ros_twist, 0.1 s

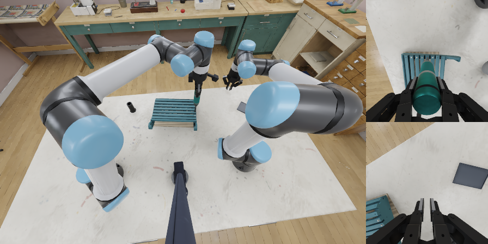R 518 -400 200, 1 0 -100, -46 -89 -1, 12. L 407 -145 303, 0 0 -100, -99 14 0, 39. Camera -94 -7 847, 49 -6 -87, -11 -99 0

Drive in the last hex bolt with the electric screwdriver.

right_twist: {linear: {x: 0.000, y: 0.000, z: 0.000}, angular: {x: 0.00, y: 0.00, z: 0.00}}
right_gripper: {position: 0.012}
left_twist: {linear: {x: 0.000, y: 0.000, z: -0.016}, angular: {x: 0.00, y: 0.00, z: 0.00}}
left_gripper: {position: 0.029}
